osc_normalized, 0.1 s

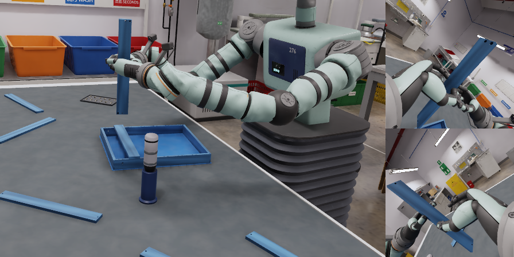R 669 -38 305, 27 96 0, 96 -27 0, 28, tips 13 11 104, 13 67 105, 5 36 62. L 681 3 329, -25 -97 0, -97 25 0, 17, tips 14 -19 91, 14 -58 91, 5 -38 53. Base. Camera 1059 1087 567, -46 -82 -35, -88 46 9

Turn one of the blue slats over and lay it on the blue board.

[0.007, 0.024, -0.001, -0.026, 0.006, 0.007, 0.30, 0.000, 0.000, 0.000, 0.000, 0.000, 0.000, 0.000, 0.000, 0.000, 0.000, 0.000, 0.000, 0.000, 0.000, 0.000, 0.95, 0.000, 0.000, 0.000, 0.000, 0.000, 0.000, 0.000, 0.000, 0.000, 0.000, 0.000, 0.000]
